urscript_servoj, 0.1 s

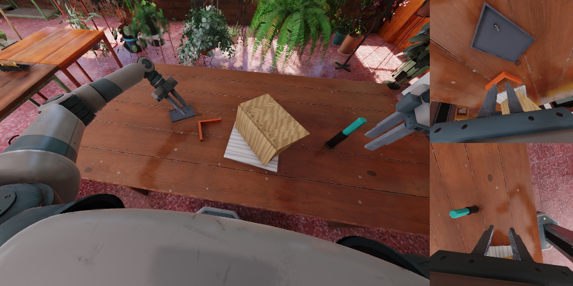R joints 106 80 -98 121 -83 96 -27, 453 -458 258, 0 0 -100, -93 36 0, 44. L joints 63 44 -67 71 114 -83 85, 644 245 97, -19 -66 -73, 92 -38 9, 24. Torso joints 700. Base. Camera 123 10 651, 52 8 -85, 15 -99 0
servoj([1.8567, 1.3895, -1.7067, 2.1100, -1.4552, 1.6669, -0.4780]) # right
rq_move(168) # right
servoj([1.0951, 0.7716, -1.1607, 1.2310, 1.9832, -1.4551, 1.4791]) # left
rq_move(207) # left
set_torso([0.700])
set_base([0.000, 0.000, 0.0000])

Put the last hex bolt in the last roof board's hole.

servoj([1.8564, 1.3887, -1.7070, 2.1092, -1.4552, 1.6671, -0.4780]) # right
servoj([1.0336, 0.8002, -1.1062, 1.0765, 2.0528, -1.3935, 1.5124]) # left
set_base([0.000, 0.000, 0.0004])
